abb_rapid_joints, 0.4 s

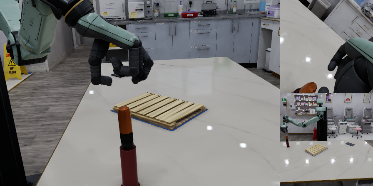R joints 44 63 62 31 -99 -47, 692 -434 267, 4 -4 -100, 97 24 3, 25, tips 22 25 128, 22 87 130, 8 52 90, -13 48 79. Torso joints 521. Base. Camera 870 -999 445, -23 92 -32, 97 22 -5
MoveAbsJ [44.0,63.2,62.3,30.8,-99.2,-46.7], vmax, fine, tool0;
g_MoveTo 25.0;
Set_thumb [22.0,25.4,128.3];
Set_index [22.2,86.9,130.5];
Set_middle [7.7,52.1,89.8];
Set_ring [-13.3,48.5,79.4];
Set_torso [521.1];
Set_base [0.0,0.0,0.0];

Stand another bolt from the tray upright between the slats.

g_MoveTo 16.1;
Set_thumb [22.0,30.6,128.3];
Set_index [22.6,78.7,130.5];
Set_middle [7.7,52.0,89.6];
Set_ring [-13.5,48.5,78.9];
